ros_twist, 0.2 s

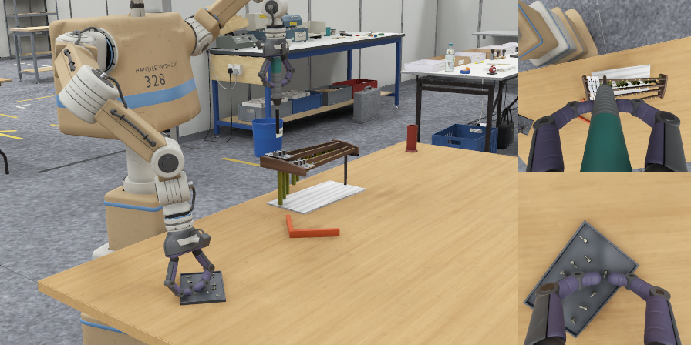R 403 -428 2, 21 -9 -97, -38 -93 0, 9, tips 0 -13 130, 0 13 130. L 311 266 345, 0 0 -100, 42 91 1, 24, tips 0 21 130, 0 -19 130. Base. Camera 1088 -1554 640, -40 87 -27, 91 41 -3

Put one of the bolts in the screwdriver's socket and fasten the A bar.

right_twist: {linear: {x: 0.000, y: 0.000, z: 0.000}, angular: {x: 0.00, y: 0.00, z: 0.00}}
right_gripper: {position: 0.001}
right_thumb: {thumb_x: 0.000, thumb_y: 0.020, thumb_z: -0.004}
right_index: {index_x: 0.000, index_y: -0.026, index_z: -0.001}
left_twist: {linear: {x: 0.000, y: 0.000, z: 0.000}, angular: {x: 0.00, y: 0.00, z: 0.00}}
left_gripper: {position: 0.009}
left_thumb: {thumb_x: 0.000, thumb_y: 0.000, thumb_z: 0.000}
left_index: {index_x: 0.000, index_y: 0.000, index_z: 0.000}
cmd_vel: {linear: {x: 0.000, y: 0.000}, angular: {z: 0.00}}
